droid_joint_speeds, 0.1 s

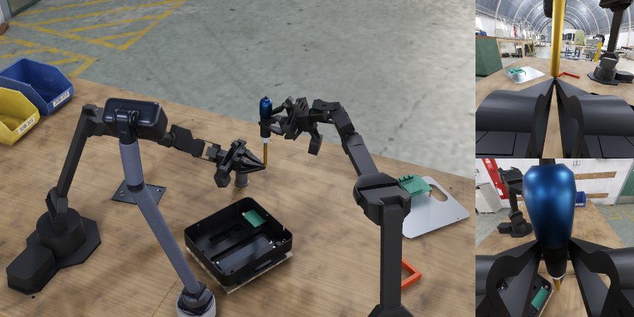R joints 36 19 68 66 62 105, 408 -13 344, -8 94 -34, 100 9 0, 29. L joints 39 27 98 114 56 49, 406 -5 182, 4 -100 -6, -100 -4 1, 2. Camera -810 -521 1282, 70 34 -63, 42 -91 -2

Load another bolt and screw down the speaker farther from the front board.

[0.00, 0.00, 0.00, 0.01, 0.00, 0.00, 0.63, 0.01, 0.00, -0.04, -0.04, -0.04, 0.07, 1.00]
